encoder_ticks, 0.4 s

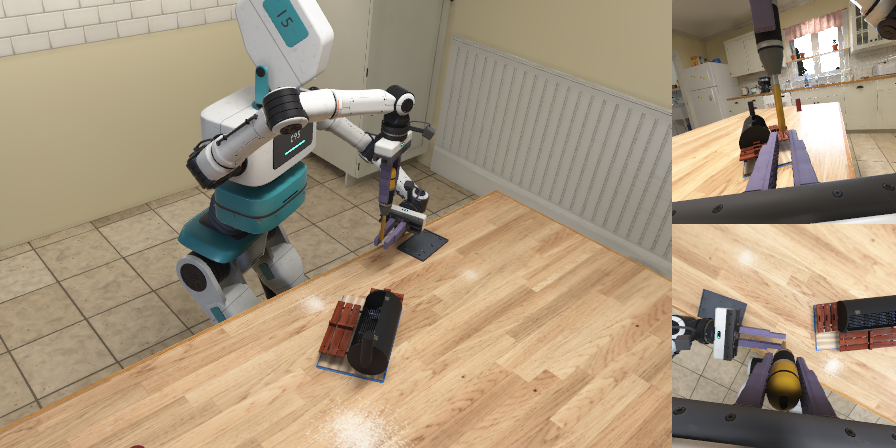R joints 135 6 -115 81 -43 83 62, 431 0 272, 0 -1 -100, 0 -100 1, 36. L joints 33 43 -52 94 -35 51 -96, 431 8 115, 0 -100 0, -100 0 0, 17. Torso joints 279. Base. Camera 935 -1310 1094, -37 75 -55, 88 48 6
3580,2116,737,2973,1559,2988,2751,36,2422,2539,1453,3121,1653,2631,957,17,279,0,0,2048

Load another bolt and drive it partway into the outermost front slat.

3594,2130,746,2958,1565,3019,2737,26,2428,2541,1449,3122,1649,2632,963,17,279,0,0,2048
